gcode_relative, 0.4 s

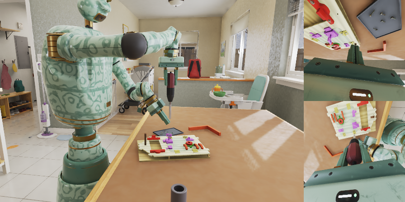R 483 -51 304, 1 -1 -100, -96 -26 0, 34. L 467 -6 97, 62 -6 -79, 25 96 12, 2. Base. Camera 536 -992 410, -15 97 -20, 99 15 0

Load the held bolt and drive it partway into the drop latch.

T1 G91 G1 X0.0 Y0.0 Z0.0 A0.0 B0.0 C0.0 S24.4
T2 G91 G1 X-7.1 Y-5.1 Z2.1 A31.1 B-3.4 C-25.9 S0.0
